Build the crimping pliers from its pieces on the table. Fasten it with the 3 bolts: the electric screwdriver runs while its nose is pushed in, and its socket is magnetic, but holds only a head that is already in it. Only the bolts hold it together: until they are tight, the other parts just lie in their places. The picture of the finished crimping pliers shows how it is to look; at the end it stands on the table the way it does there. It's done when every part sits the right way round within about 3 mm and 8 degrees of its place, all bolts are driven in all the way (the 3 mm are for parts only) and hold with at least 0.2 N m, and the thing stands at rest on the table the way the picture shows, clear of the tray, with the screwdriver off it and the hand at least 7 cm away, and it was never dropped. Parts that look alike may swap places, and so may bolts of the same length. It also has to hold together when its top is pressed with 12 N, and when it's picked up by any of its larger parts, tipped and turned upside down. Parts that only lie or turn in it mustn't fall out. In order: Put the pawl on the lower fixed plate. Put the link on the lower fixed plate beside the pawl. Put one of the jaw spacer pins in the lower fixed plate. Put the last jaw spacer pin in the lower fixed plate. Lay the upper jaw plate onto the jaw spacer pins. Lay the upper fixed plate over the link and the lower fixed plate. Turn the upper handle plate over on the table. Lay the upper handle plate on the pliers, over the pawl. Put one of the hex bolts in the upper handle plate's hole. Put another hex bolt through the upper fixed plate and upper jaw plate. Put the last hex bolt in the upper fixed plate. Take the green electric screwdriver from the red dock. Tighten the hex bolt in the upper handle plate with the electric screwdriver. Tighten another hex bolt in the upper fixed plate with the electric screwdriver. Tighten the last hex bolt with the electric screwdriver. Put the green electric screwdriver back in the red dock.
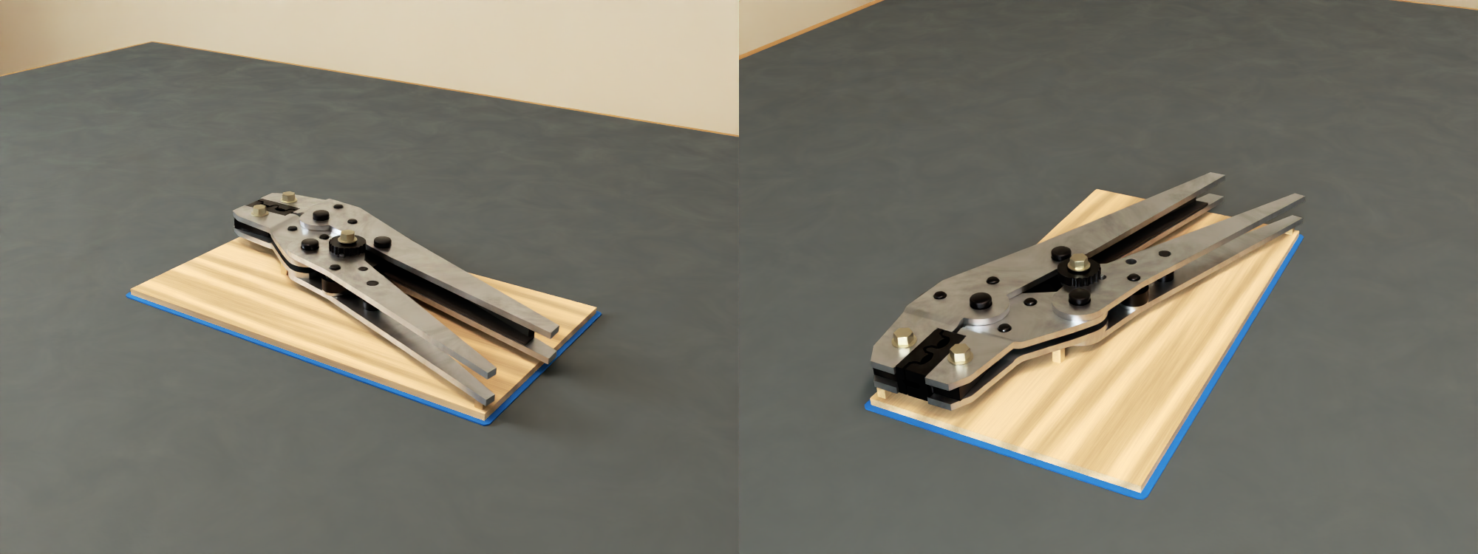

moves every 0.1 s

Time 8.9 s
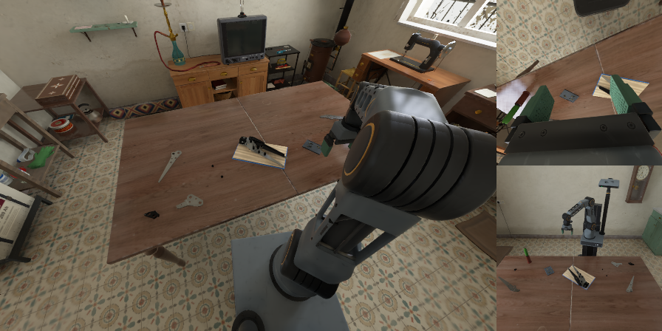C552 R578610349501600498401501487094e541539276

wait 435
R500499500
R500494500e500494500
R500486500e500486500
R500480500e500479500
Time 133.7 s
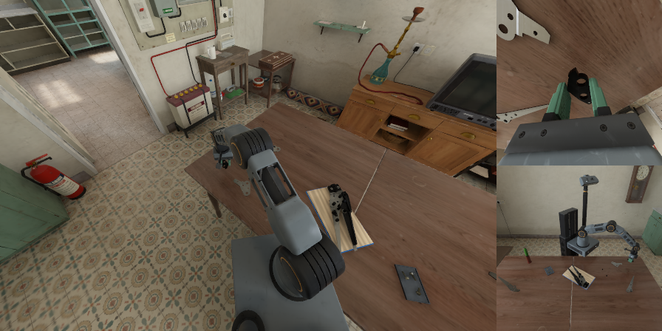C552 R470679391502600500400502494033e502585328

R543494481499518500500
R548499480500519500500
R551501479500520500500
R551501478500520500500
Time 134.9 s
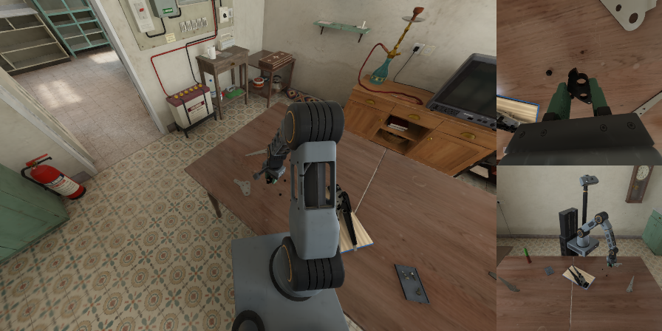C552 R531677364500600500432501573033e532558317

R549499481499520500500
R549500481500520500500
R549499480500520499500
R549499478500521499500
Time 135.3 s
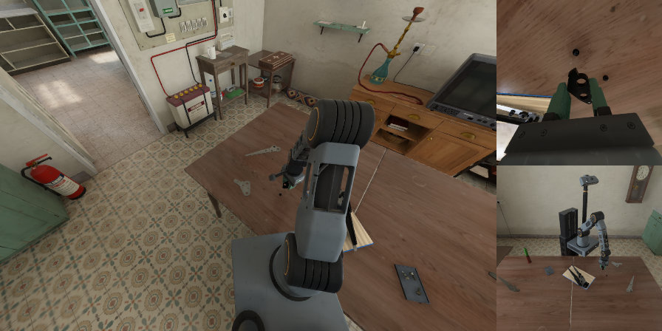C552 R552677355500600499456501590033e543555313

R549499477500520499500
R550499477500520500500
R550498479500520500500
R548498481500520499500
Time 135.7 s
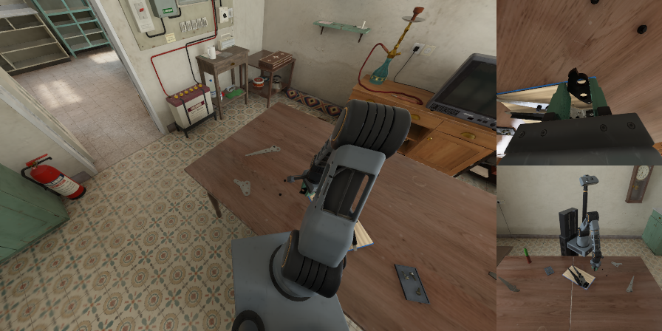C552 R572676346500600500484500599033e554553308

R548498480499520499500
R550498479499521499500
R551498478500521500500
R552499478500520500500
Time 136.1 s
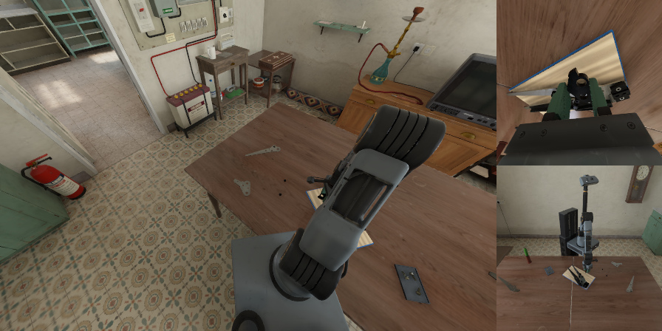C552 R592676336500600500514500599033e564554303

R548501480500518499500
R543504482500517499500
R534508486500514499500
R527511491500510500500
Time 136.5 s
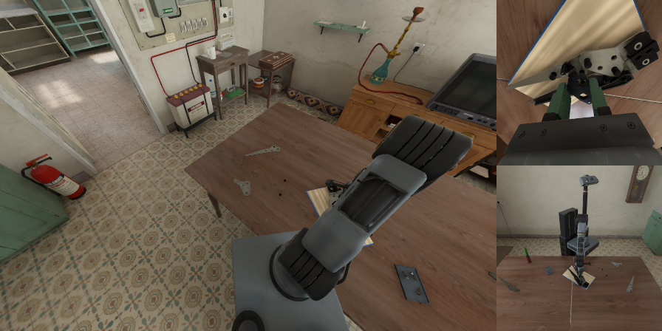C552 R608678329500600500536500593033e573557299

R517513495499507500500
R509513498
R503510499500501499500
R501507499
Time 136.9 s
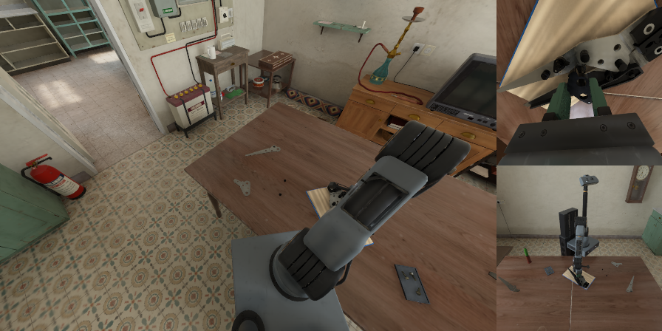C552 R612683328500600499540501592033e578561300

R500504499
hold
R500500500
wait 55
R500501500
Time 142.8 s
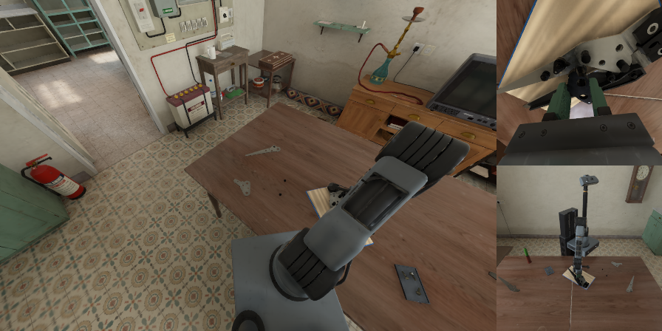C552 R612684328500600499540500592033e579561300

R500503499500500501500
R500504499500500502500
R500504499
R500504500
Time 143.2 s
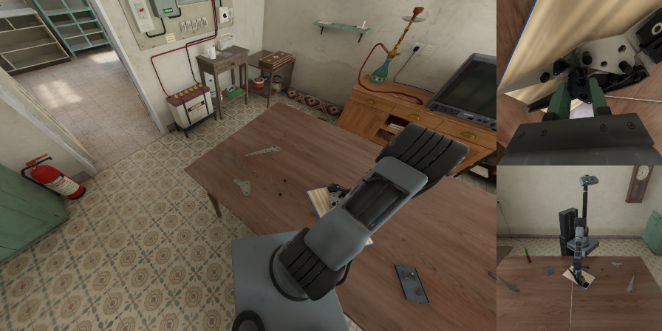C552 R612685327499600499540501592033e580563301

R500504500
hold
R499502500
hold
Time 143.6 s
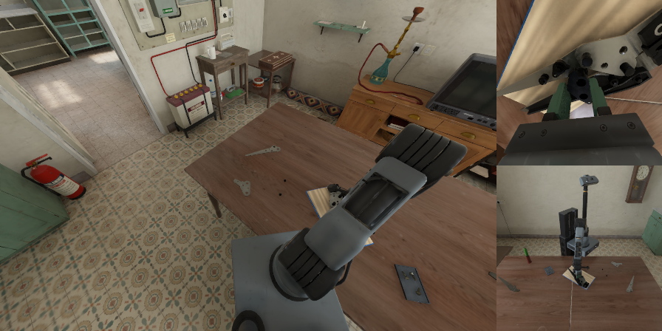C552 R612687327499600499540501592033e581563301

R500502500
R500502500
R500503500
R500504500
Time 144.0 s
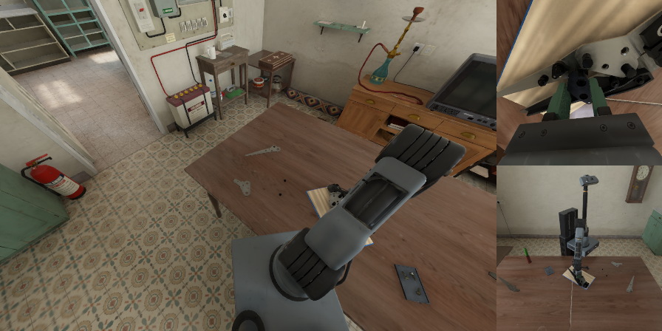C552 R612688327499600499540501592033e581564302

R500505500
R500506500
R500506500
R500506500
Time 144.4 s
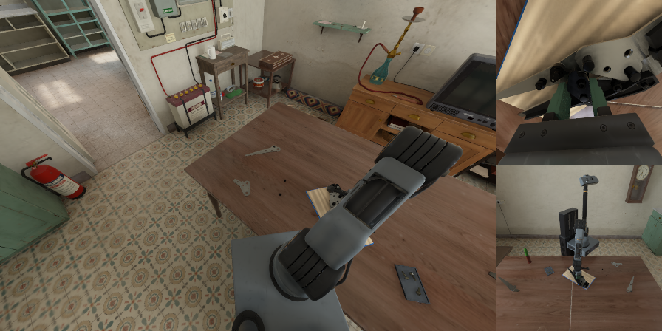C552 R612690327499600499540501592033e582566302

R500505500
hold
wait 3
R499502500500500500514
R499502500500500500506
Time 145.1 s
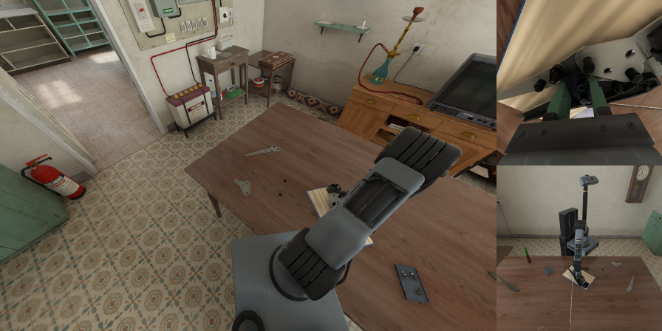C552 R612691327499600500540501592033e583566303

hold
hold
hold
R501500502
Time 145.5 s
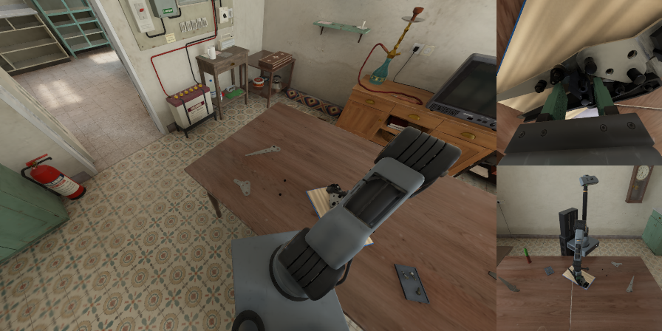C552 R612691327499600499540501592041e583567303

hold
hold
hold
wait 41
R500499500
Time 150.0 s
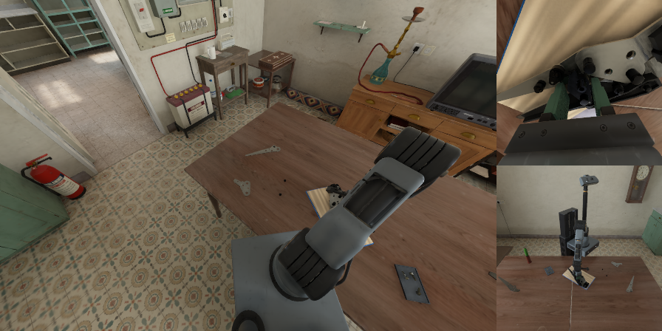C552 R612691327499600499540501592039e583567303

R500497500
R500493500
R500487501
R498481502500499500500
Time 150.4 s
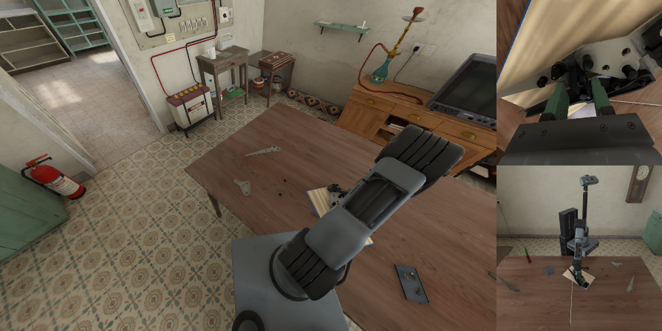C552 R612687327499600500540501592039e581565302

R495476502500497500500
R489474503500493501485
R482475505500488500500
R472481508500482500500
